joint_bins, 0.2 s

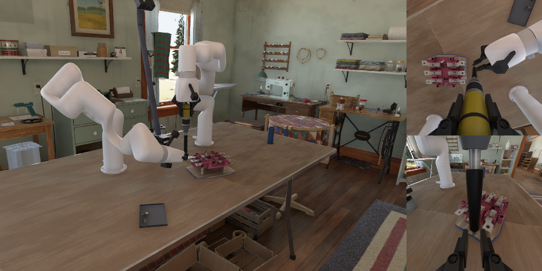R joints 94 -47 -103 147 29 47 -130, 381 -166 880, -15 93 -33, 99 17 2, 20. L joints 41 20 20 76 -6 86 38, 374 -138 1085, -2 1 -100, -38 -93 0, 36. Camera 1310 -1024 1345, -66 70 -28, 72 69 3

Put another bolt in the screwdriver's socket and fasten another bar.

115 136 134 128 124 139 132 56 128 127 128 129 128 128 128 58
